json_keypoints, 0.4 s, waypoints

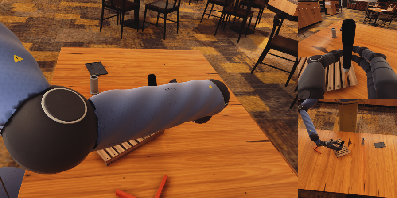R 725 -341 170, 1 91 -41, 100 -1 0, 23, tips 0 -23 176, 15 22 178, -15 22 178. Base. Camera 274 -962 708, 46 67 -58, 86 -50 10
{"arm": {"points": [724.1, -450.3, 219.2, 703.8, -340.8, 169.7, 746.6, -341.2, 169.7], "thumb": [0.0, -23.2, 176.4], "index": [15.2, 21.9, 177.5], "middle": [-15.2, 22.3, 177.8]}, "base": [0.0, 0.0, 0.000]}

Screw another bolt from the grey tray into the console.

{"arm": {"points": [723.7, -439.1, 232.5, 710.5, -333.1, 176.0, 738.8, -333.4, 175.9], "thumb": [0.0, -1.9, 168.1], "index": [15.2, 3.7, 170.8], "middle": [-15.2, 4.5, 171.7]}}
